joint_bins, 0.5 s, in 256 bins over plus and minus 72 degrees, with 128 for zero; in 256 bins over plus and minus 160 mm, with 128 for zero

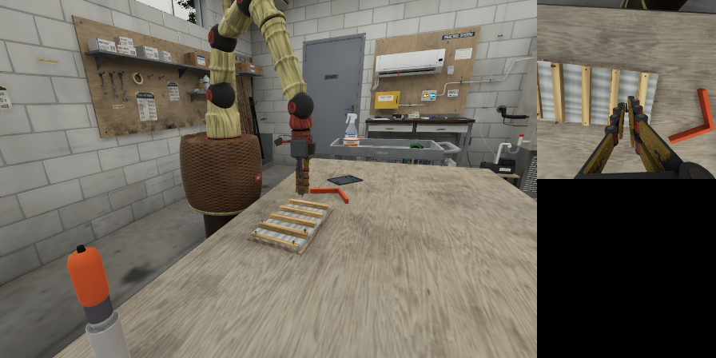R joints 24 14 45 96 3 26 -31, 476 -192 854, 1 2 -100, -7 100 2, 6. Torso joints 258. Base. Camera 716 -967 1141, -41 86 -29, 91 42 -3

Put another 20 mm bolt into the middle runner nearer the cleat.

156 109 143 127 174 133 19 7 101 128 128 128
